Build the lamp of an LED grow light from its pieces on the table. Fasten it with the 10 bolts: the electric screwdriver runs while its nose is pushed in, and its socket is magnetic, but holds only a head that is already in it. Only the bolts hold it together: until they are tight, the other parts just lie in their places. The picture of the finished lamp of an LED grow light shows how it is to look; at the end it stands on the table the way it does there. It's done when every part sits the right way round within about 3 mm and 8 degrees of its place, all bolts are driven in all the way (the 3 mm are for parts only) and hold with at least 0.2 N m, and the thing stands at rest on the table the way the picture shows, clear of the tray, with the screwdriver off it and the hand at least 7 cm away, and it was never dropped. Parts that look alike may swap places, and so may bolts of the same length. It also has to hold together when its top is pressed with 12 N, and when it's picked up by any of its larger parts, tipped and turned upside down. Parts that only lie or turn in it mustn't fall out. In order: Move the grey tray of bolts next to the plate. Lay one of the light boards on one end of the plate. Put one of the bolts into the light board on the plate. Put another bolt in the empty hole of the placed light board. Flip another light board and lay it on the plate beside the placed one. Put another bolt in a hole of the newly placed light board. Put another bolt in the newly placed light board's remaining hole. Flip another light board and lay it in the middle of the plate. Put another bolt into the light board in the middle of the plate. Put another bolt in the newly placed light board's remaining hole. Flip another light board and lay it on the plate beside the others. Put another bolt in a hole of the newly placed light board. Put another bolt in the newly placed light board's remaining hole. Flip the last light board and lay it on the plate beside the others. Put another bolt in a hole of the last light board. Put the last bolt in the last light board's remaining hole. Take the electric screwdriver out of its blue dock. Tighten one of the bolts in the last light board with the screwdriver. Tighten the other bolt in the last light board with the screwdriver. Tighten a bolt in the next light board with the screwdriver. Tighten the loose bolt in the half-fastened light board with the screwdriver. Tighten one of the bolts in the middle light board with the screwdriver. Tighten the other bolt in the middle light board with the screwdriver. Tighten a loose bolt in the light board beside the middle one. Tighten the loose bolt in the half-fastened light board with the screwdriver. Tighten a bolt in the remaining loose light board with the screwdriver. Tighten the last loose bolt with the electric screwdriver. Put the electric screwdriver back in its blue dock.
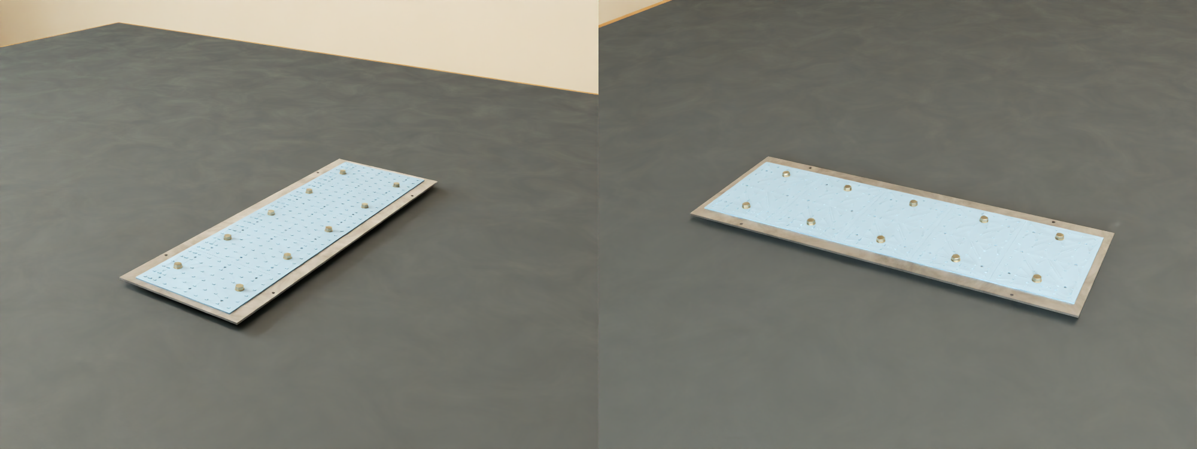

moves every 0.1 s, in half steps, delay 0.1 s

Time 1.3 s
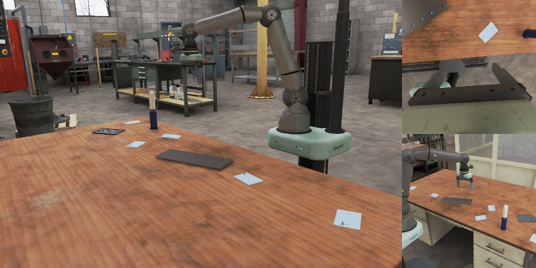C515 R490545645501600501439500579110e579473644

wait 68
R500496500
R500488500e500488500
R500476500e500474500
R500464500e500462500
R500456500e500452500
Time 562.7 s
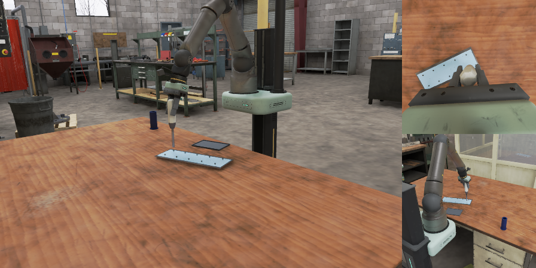C515 R467571588473594480438499579029e527455651

hold
hold
hold
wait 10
R499502502
R499508502
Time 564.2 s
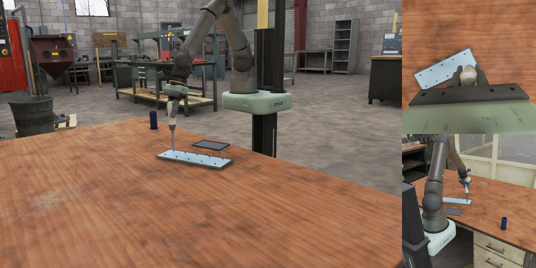C515 R467573589473594480438499579029e527455651

R500510500
R502508501
R503506499
R501510498
R501510498
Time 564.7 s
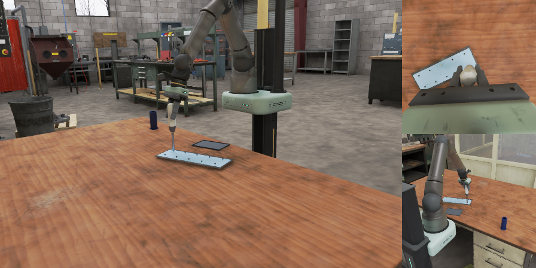C515 R467575589473594480438499579029e526456650

R500510500
R500512500
R502514501
R500512500
R500512500
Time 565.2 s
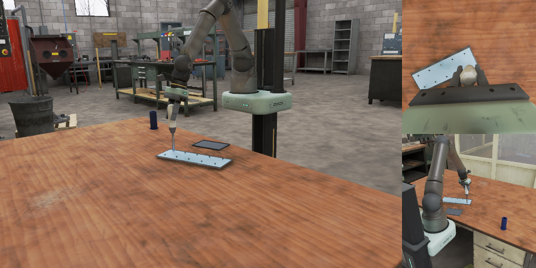C515 R467576589473594480438499579029e526457650

R500510500
hold
R501510503
hold
hold
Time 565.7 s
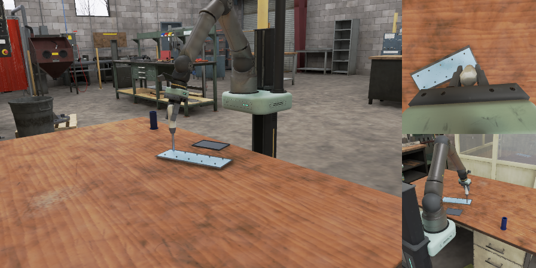C515 R467576589473594480438499579029e526457650

R500510500
hold
hold
hold
hold
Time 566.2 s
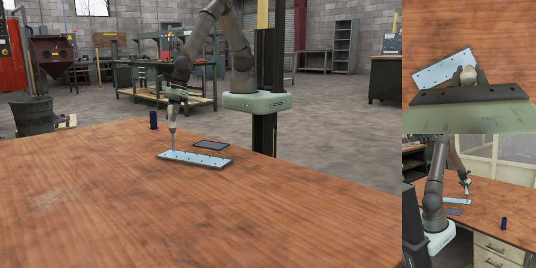C515 R467576589473594480438499579029e526457650

hold
hold
hold
hold
hold
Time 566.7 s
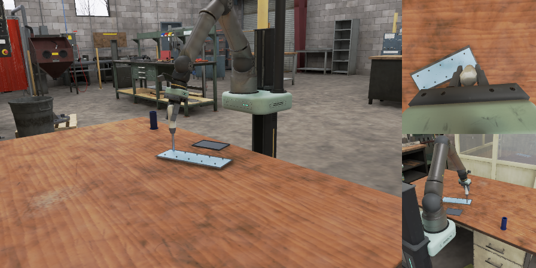C515 R467576589473594480438499579029e526457650

hold
hold
hold
hold
hold
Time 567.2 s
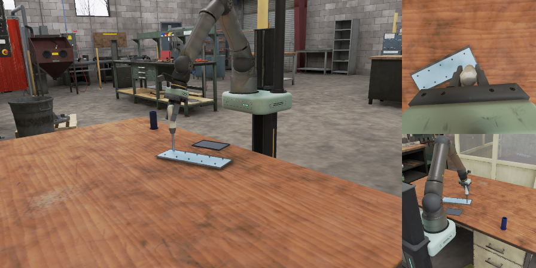C515 R467576589473594480438499579029e526457650

hold
hold
hold
hold
hold
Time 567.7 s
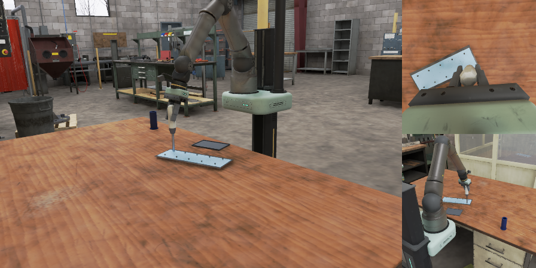C515 R467576589473594480438499579029e526457650

hold
hold
hold
hold
hold
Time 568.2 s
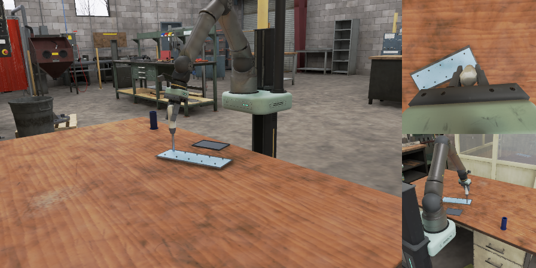C515 R467576589473594480438499579029e526457650

R502504501500498500500
R503502499500496500500
R501500498501494498500
R501498498501492498500
R503496499
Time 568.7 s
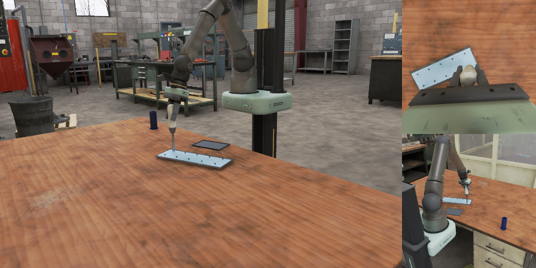C515 R467576589474594479435499576029e525456651

R502490501
R503484499
R503482499
R500488500
hold
